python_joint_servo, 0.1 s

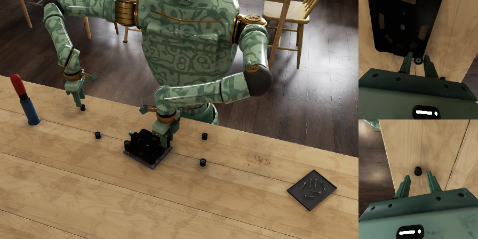R joints 120 88 -126 132 -129 90 -86, 357 -376 53, 0 0 -100, 97 26 0, 42. L joints 108 16 -113 104 -114 81 -41, 449 36 44, 0 1 -100, -97 26 0, 30. Torso joints 228. Base. Camera 1168 294 917, -68 -20 -71, -30 95 2
right.servo_j([2.088, 1.529, -2.191, 2.296, -2.254, 1.567, -1.504])
right.gripper.move(0.042)
left.servo_j([1.881, 0.274, -1.965, 1.817, -1.987, 1.415, -0.708])
left.gripper.move(0.030)
torso.move(0.228)
base.move(0.000, 0.000, 0.000)

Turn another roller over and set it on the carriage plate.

right.servo_j([2.065, 1.519, -2.202, 2.289, -2.261, 1.532, -1.482])
right.gripper.move(0.034)
